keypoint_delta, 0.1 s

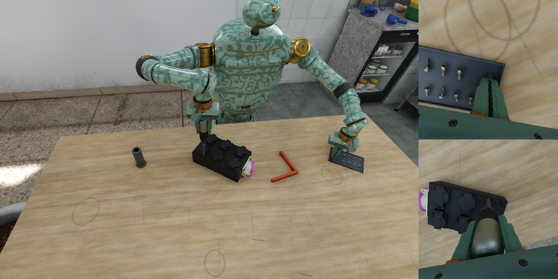R -18 574 603, 0 100 -1, -100 0 5, 34. L 602 782 653, 0 100 0, -88 0 48, 3. Base. Camera 797, 0 72 69, 100 -1 0

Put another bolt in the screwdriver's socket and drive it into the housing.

R500500499491499501510499500 L500488499496499503504499499
